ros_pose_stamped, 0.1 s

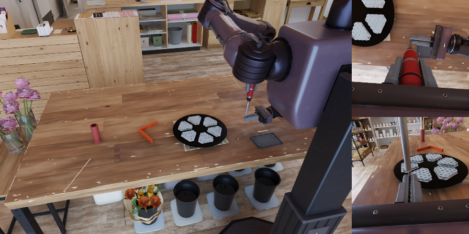R 453 -15 881, 0 99 -13, 100 0 0, 2. L 452 -7 1064, 0 0 -100, 0 -100 0, 29. Base. Camera -520 563 1644, 80 -16 -58, -20 -98 -1
right_pose: {position: {x: 0.4528, y: -0.0154, z: 0.8806}, orientation: {x: -0.532, y: -0.529, z: -0.468, w: 0.467}}
right_gripper: {position: 0.0017}
left_pose: {position: {x: 0.4516, y: -0.0074, z: 1.0643}, orientation: {x: -1.000, y: 0.000, z: -0.001, w: 0.002}}
left_gripper: {position: 0.0293}
base: {forward: 0.0000, left: 0.0000, turn_left: 0.000}

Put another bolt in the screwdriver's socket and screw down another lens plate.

right_pose: {position: {x: 0.4527, y: -0.0153, z: 0.8807}, orientation: {x: -0.532, y: -0.529, z: -0.468, w: 0.467}}
right_gripper: {position: 0.0002}
left_pose: {position: {x: 0.4521, y: -0.0069, z: 1.0595}, orientation: {x: -1.000, y: 0.000, z: -0.001, w: 0.001}}
left_gripper: {position: 0.0003}
